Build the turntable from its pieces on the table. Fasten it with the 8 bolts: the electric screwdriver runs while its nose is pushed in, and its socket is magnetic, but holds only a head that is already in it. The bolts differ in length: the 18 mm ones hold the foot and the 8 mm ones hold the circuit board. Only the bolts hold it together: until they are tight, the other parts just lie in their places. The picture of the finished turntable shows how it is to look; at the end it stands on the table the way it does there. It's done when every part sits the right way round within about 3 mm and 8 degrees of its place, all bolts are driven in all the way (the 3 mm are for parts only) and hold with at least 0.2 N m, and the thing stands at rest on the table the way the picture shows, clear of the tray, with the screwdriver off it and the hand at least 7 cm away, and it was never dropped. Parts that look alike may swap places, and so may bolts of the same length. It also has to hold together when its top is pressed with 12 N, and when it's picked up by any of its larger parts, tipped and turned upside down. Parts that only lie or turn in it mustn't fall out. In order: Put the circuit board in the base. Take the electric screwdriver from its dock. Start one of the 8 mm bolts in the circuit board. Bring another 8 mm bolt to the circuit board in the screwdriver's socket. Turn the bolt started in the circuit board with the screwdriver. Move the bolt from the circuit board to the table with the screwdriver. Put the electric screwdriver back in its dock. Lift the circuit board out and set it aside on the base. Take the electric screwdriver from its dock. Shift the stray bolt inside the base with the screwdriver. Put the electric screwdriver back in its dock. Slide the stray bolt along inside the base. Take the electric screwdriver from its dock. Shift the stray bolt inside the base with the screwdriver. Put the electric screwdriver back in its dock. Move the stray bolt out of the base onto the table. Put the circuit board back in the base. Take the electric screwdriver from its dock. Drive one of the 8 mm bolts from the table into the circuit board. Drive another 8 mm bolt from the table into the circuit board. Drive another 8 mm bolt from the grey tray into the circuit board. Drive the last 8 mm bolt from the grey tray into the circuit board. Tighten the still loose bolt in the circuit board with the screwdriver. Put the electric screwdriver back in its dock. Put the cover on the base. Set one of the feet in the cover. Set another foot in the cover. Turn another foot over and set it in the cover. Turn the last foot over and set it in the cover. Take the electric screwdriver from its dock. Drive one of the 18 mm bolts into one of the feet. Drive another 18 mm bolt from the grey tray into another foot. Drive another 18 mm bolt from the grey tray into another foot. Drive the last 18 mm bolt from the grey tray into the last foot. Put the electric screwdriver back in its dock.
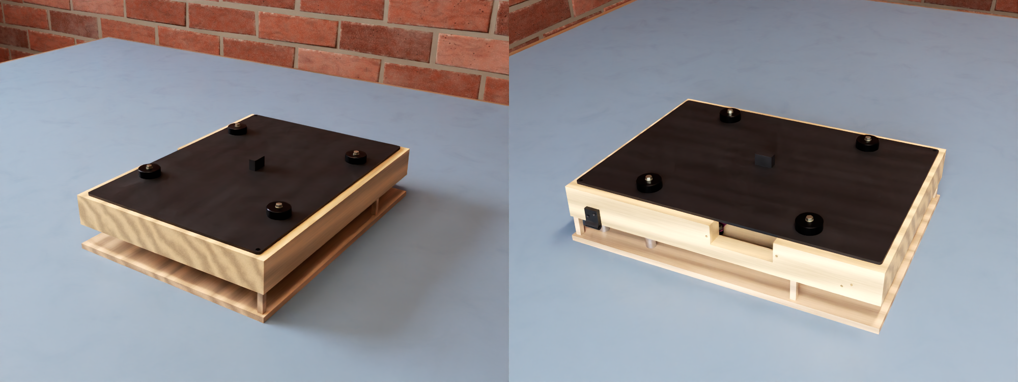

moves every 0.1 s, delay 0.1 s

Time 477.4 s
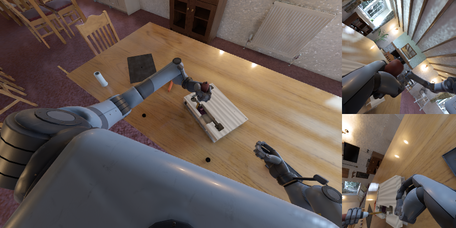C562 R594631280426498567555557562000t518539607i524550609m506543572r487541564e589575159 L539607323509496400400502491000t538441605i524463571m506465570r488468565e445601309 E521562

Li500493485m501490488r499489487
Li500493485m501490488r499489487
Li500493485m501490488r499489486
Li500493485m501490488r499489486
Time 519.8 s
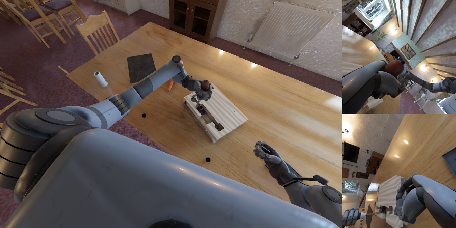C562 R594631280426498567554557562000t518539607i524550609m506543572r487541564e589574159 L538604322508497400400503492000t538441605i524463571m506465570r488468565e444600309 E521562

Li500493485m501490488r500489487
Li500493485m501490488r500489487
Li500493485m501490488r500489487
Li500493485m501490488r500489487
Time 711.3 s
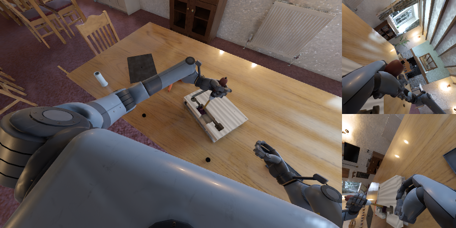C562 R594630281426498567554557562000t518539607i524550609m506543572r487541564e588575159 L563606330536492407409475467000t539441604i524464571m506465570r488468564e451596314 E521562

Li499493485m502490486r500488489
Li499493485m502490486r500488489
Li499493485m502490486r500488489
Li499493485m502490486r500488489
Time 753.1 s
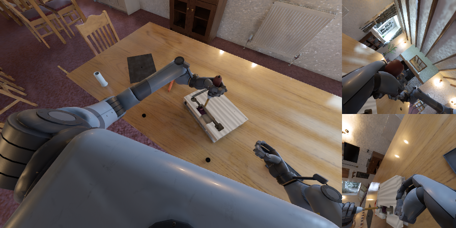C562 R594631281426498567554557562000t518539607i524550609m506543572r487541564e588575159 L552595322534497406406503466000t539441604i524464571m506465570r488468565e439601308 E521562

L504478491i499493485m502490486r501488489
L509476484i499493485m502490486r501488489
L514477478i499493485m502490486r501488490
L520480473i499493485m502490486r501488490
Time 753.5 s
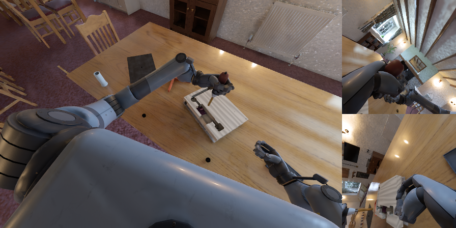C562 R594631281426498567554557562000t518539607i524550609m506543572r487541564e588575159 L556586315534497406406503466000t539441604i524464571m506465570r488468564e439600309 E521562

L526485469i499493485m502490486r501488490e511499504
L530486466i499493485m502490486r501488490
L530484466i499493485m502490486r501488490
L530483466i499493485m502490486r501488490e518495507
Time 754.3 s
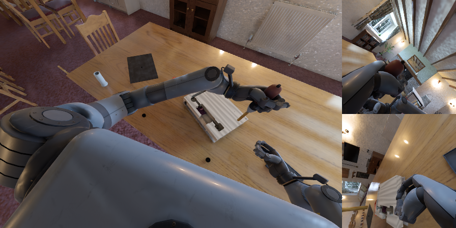C562 R594630281426498567554557562000t518539607i524550609m506543572r487541564e588575159 L582572286533496406406503466000t539441604i524464571m506465570r488468565e455596314 E521562

R499506502505498504500 L528485467i499493485m502490486r501488490
R497511503509497507500 L528487469i499493485m502490486r501488490e527484507
R494514504512495510500 L528488472i499493485m502490486r501488490
R494513504512495510500 L522490479i499493485m502490486r501488490
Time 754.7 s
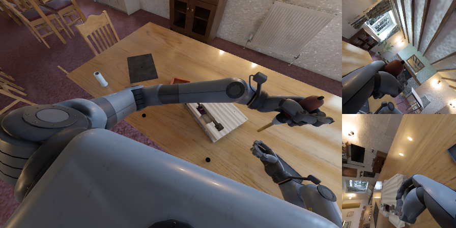C562 R592635282424482562545553571000t518539607i524550609m506543572r487541564e581589164 L594566272533496406406503467000t539441604i524464571m506465570r488468564e468591316 E521562

R496510504509496507500 L513494486500499501500i499493485m502490486r501488490
R497506502505498504500 L505497492i499493485m502490486r501488490e506493504
R498502501 Li499493485m502490486r501488490
Li499493485m502490486r501488490
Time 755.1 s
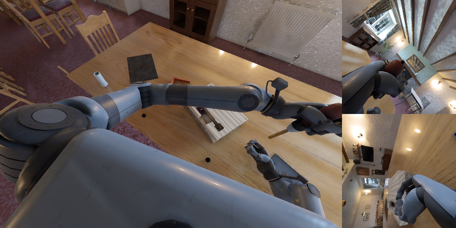C562 R591637283423471557539550578000t518539607i524550609m506543572r487541564e578596169 L598564268534496406406502466000t539441604i524464571m506465570r488468565e472588317 E521562

Li499493485m502490486r501488490
Li499493485m502490486r501488490
Li499493485m502490486r501488490
Li499493485m502490486r501488490
Li499493485m502490486r501488490
Li499493485m502490486r501488489
Li499493485m502490486r501488489
Li499493485m502490486r501488490
Li499493485m502490486r501488490
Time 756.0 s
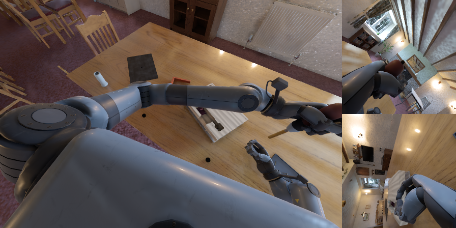C562 R591637283423471557539550577000t518539607i524550609m506543572r487541564e578596169 L598564268534496406406502466000t539441604i524464571m506465570r488469564e472588317 E521562

Li499493485m502490486r501488490
Li499493485m502490486r501488490
Li499493485m502490486r501488490
Li499493485m502490486r501488490
Li499493485m502490486r501488490
Li499493485m502490486r501488490
Li499493485m502490486r501488490
Li499493485m502490486r501488490
Li499493485m502490486r501488490
Li499493485m502490486r501488490
Li499493485m502490486r501488490
Li499493485m502490486r501488490
Li499493485m502490486r501488490
Li499493485m502490486r501488490
Li499493485m502490486r501488490
Li499493485m502490486r501488490
Li499493485m502490486r501488490
Li499493485m502490486r501488490
Li499493485m502490486r501488490
Li499493485m502490487r501488490
Li499493485m502490487r501488490
Li499493485m502490487r501488490
Li499493485m502490487r501488490
Li499493485m502490486r501488490
Li499493485m502490486r501488489
Li499493485m502490487r501488489
Li499493485m502490487r501488490
Li499493485m502490487r501488490
Li499493485m502490487r501488490
Li499493485m502490487r501488490
Li499493485m502490487r501488490
Li499493485m502490487r501488490
Li499493485m502490487r501488490
Li499493485m502490487r501488490
Li499493485m502490486r501488490
Li499493485m502490486r501488490
Li499493485m502490487r501488489
Li499493485m502490487r501488489
Li499493485m502490487r501488490
Li499493485m502490487r501488490
Li499493485m502490487r501488490
Li499493485m502490487r501488490
R500499499 L498500501501501500500i499493485m502490487r501488490
R500498499499500498500 L495503504501502501500i499493485m502490487r501488490
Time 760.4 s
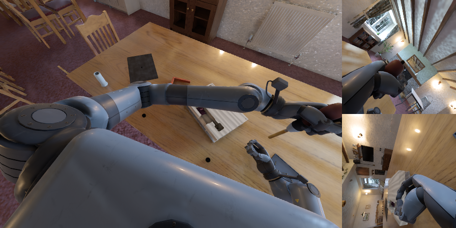C562 R591637283423471557539550577000t518539607i524550609m506543572r487541564e578596168 L598564268534496406406502466000t539441604i524464571m506465570r488468565e471588317 E521562

R501496498497501497500e507490493 L490507509501503502500i499493485m502490486r501488490
R502494498495502496500 L483511515501505503500i499493485m502490486r501488490
R502492497493503494500 L476515520501507504500i499493485m502490487r501488490
R503490497491503493500 L471518525502509504500i499493485m502490487r501488490
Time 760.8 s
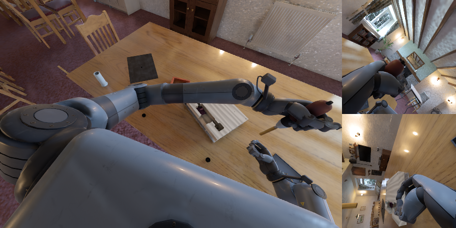C562 R592635282423481561545553572000t518539607i524550609m506543572r487541564e582589164 L590569274527498404404498473000t539441604i524463571m506465570r488468565e466591316 E521562

R503490497491503493500 L470521527502510504500i499493485m502490487r501488489
R503491497492503494500 L470521526502510505500i499493485m502490487r501488489
R503492497494503495500 L470520526502510505500i499493485m502490487r501488489
R501494498496502496500 L471520526502510504500i499493485m502490487r501488490e489496504
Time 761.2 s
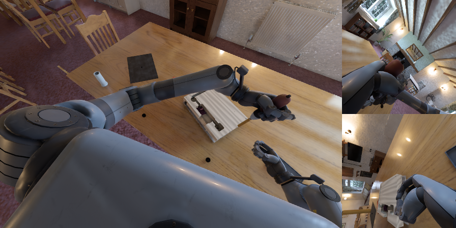C562 R594631281425496566553556563000t518539607i524550609m506543572r487541564e587577160 L577579285514501401401492486000t539441604i524464571m506465570r488468564e458594315 E521562

R499497499498501498500 L472522526503510504500i499493485m502490487r501488490
L473521527503510504500i499493485m502490487r501488490
L473521527503510505500i499493485m502490487r501488490
L472521527503510505500i499493485m502490487r501488490
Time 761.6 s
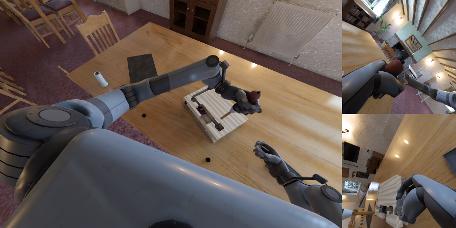C562 R594631281426498567554557562000t518539607i524550609m506543572r487541564e588575159 L565589297500504400401486500000t539441604i524463571m506465570r488468565e455592317 E521562

L474521523503509504500i499493485m502490487r501488490
L478520518503507503500i499493485m502490487r501488489
L483519513502505502500i499493485m502490487r501488489
L489517508502504501500i499493485m502490487r501488489
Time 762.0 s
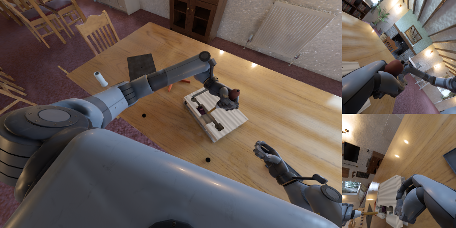C562 R594631281426498567554557562000t518539607i524550609m506543572r487541564e588575159 L555597305490506401402481508000t539441604i524463571m506465570r488468564e454591318 E521562

L493514504i499493485m502490487r501488490
L497510502i499493485m502490487r501488490
L499506501i499493485m502490487r501488490
Li499493485m502490487r501488490
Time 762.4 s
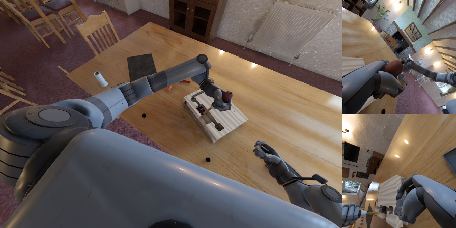C562 R594631281426498567554557562000t518539607i524550609m506543572r487541564e588575159 L553603307488507401402481511000t539441604i524463571m506465570r488468565e454592318 E521562

Li499493485m502490487r501488490
Li499493485m502490487r501488489
Li499493485m502490487r501488489
Li499493485m502490487r501488489
Li499493485m502490487r501488490
Li499493485m502490487r501488490
Li499493485m502490487r501488490
Li499493485m502490487r501488490
Li499493485m502490487r501488490
Li499493485m502490487r501488489
Li499493485m502490487r501488489
Li499493485m502490487r501488489
Li499493485m502490487r501488490
Li499493485m502490487r501488490
Li499493485m502490487r501488490
Li499493485m502490487r501488490
Li499493485m502490487r501488490
Li499493485m502490487r501488489
Li499493485m502490487r501488489
Li499493485m502490487r501488489
Li499493485m502490487r501488490
Li499493485m502490487r501488490
Li499493485m502490487r501488490
Li499493485m502490487r501488490
Li499493485m502490487r501488490
Li499493485m502490487r501488489
Li499493485m502490487r501488489
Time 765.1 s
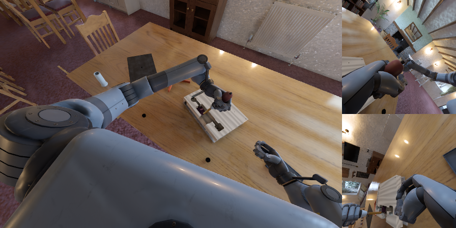C562 R594631281426498567554557562000t518539607i524550609m506543572r487541564e588575159 L553603307488507401403481511000t539441604i524463571m506465570r488468565e454592318 E521562

Li499493485m502490487r501488489
Li499493485m502490487r501488490
Li499493485m502490487r501488490
Li499493485m502490487r501488490
Li499493485m502490487r501488490
L499500500i499493485m502490487r501488490
L499502500i499493485m502490487r501488489
L498505500i499493485m502490487r501488489
L498508500i499493485m502490487r501488489
L498510501501499500500i499493485m502490487r501488490
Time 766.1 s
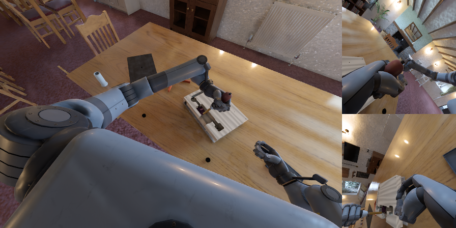C562 R594631281426498567554557562000t518539607i524550609m506543572r487541564e588575159 L552605307488507401403481511000t539441604i524463571m506465570r488468564e454592317 E521562

L498509502i499493485m502490487r501488490e499500501
L498506502i499493485m502490487r501488490
L499504501i499493485m502490487r501488490
L499504500i499493485m502490487r501488490
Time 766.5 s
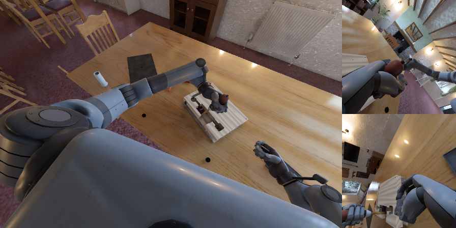C562 R594631281426498567554557562000t518539607i524550609m506543572r487541564e588575159 L551608307488507401402480510000t539441604i524463571m506465570r488468565e454593317 E521562

L500503500i499493485m502490487r501488489
L500502500i499493485m502490487r501488489
L499501499i499493485m502490487r501488489
L498501499i499493485m502490487r501488490
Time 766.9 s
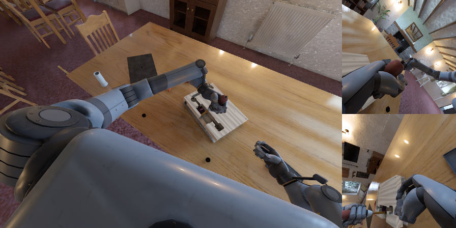C562 R594631281426498567554557562000t518539607i524550609m506543572r487541564e588575159 L551610307488507401402481510000t539441604i524463571m506465570r488468564e454593317 E521562

L498501501i499493485m502490487r501488490
L498501502i499493485m502490487r501488490
L498500502i499493485m502490487r501488490
L497500502499500499500i499493485m502490487r501488490
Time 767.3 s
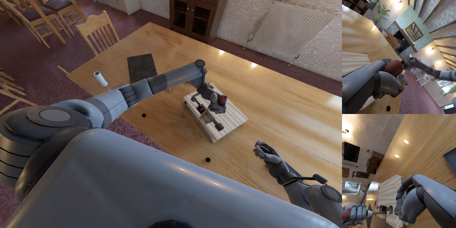C562 R594631281426498567554557562000t518539607i524550609m506543572r487541564e588575159 L551610308488508401402481510000t539441604i524463571m506465570r488468565e453593317 E521562

L491498504496500495500i499493485m502490487r501488489
L486497507494500492500i499493485m502490487r501488489
L485497508494500491500i499493485m502490487r501488490
L486498507494500491500i499493485m502490487r501488490
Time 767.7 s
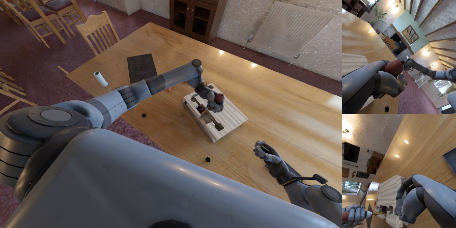C562 R594631281426498567554557562000t518539607i524550609m506543572r487541564e588575159 L547609310488504401401490511000t539441604i524464571m506465570r488468564e452595315 E521562

L488499506494500492500i499493485m502490487r501488489
L491500505495500494500i499493485m502490487r501488489
L495500503i499493485m502490487r501488490
Li499493485m502490487r501488490
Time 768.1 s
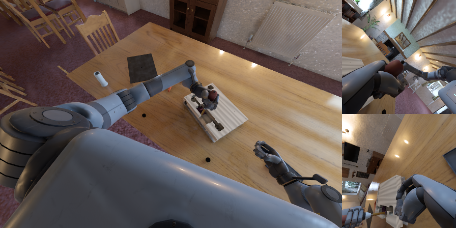C562 R594631281426498567554557562000t518539607i524550609m506543572r487541564e588575159 L542608312489498401401503511000t539441604i524463571m506465570r488469564e451597313 E521562

Li499493485m502490487r501488490
Li499493485m502490487r501488490
Li499493485m502490487r501488490
Li499493485m502490487r501488490
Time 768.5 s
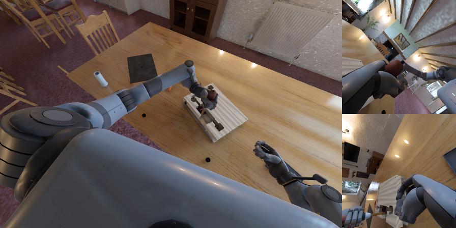C562 R594631281426498567554557562000t518539607i524550609m506543572r487541564e588575159 L542608313488498401401502512000t539441604i524463571m506465570r488468565e451597313 E521562

Li499493485m502490487r501488490
Li499493485m502490487r501488489
Li499493485m502490487r501488489
L501501500499497500500i499493485m502490487r501488490
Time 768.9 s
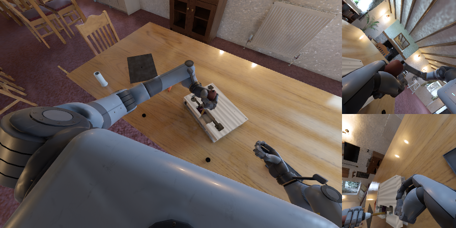C562 R594631281426498567554557562000t518539607i524550609m506543572r487541564e588575159 L542608313488498401401502512000t539441604i524463571m506465570r488468564e451597313 E521562

L504500499499490500500i499493485m502490487r501488490
L507499499499485500500i499493485m502490487r501488490
L507499500499482500500i499493485m502490487r501488490e475508489
L507499500499481500500i499493485m502490487r501488490
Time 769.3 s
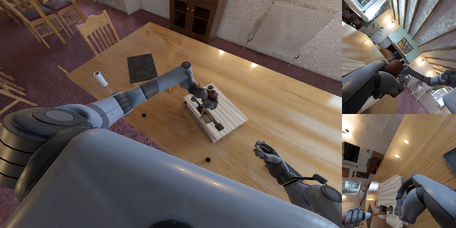C562 R594631281425498567554557562000t518539607i524550609m506543572r487541564e588575159 L544608312501498400400502499000t539441604i524463571m506465570r488468564e446599311 E521562

L507499500500482500500i499493485m502490487r501488490
L507499501500482500500i499493485m502490487r501488490
L507499502499482500500i499493485m502490487r501488489
L505499502500484499500i499493485m502490487r501488489
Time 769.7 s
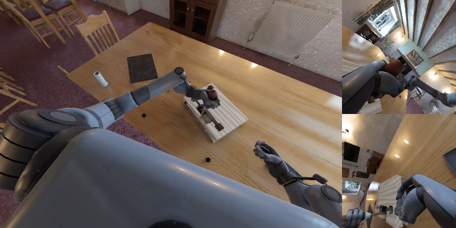C562 R594631281425498567554557562000t518539607i524550609m506543572r487541564e588575159 L548607313531498405405502468000t539441604i524463571m506465570r488468565e434603303 E521562

L502499501500491499500i499492485m502490487r501488490
L501499500500497500500i499492485m502490487r501488490
Li499493485m502490487r501488490
Li499493485m502490487r501488490
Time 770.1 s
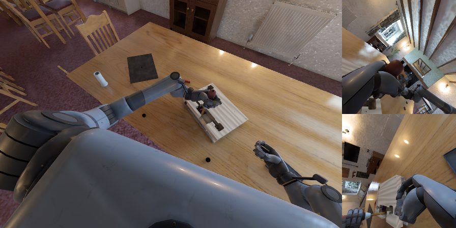C562 R594631281426498567554557562000t518539607i524550609m506543572r487541564e588575159 L550607314542497409409503458000t539441604i524463571m506465570r488468565e432604301 E521562

Li499493485m502490487r501488490
Li499492485m502490487r501488490
Li499492485m502490487r501488489
Li499493485m502490487r501488489
